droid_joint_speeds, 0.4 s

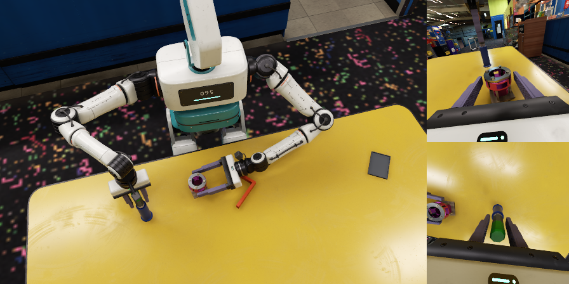R joints 110 59 -100 103 -79 95 -150, 447 -308 146, 0 0 -100, 22 -98 0, 46. L joints 50 43 -83 112 127 -16 106, 369 -87 54, 7 -97 -22, -100 -7 0, 90. Torso joints 253. Base. Camera 1045 -69 1379, -54 5 -84, 16 99 -5

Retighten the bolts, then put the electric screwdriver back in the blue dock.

[0.01, 0.00, 0.01, -0.02, 0.01, 0.02, -0.01, 0.64, -0.01, 0.04, 0.01, 0.03, 0.01, -0.01, 0.00, 0.30, 0.000, 0.000, 0.000, 0.000]
